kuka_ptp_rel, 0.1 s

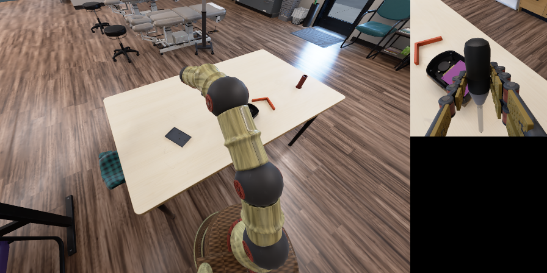R joints -14 35 15 67 -47 92 -50, 688 -42 212, -15 -79 -59, -98 22 -4, 36. Torso joints 71. Base. Camera 52 184 793, 58 -8 -81, -13 -99 0

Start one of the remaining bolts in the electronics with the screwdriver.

PTP_REL {A1 1.15, A2 1.51, A3 0.01, A4 -0.72, A5 -3.87, A6 0.86, A7 -0.79}
GRIP(0.0)
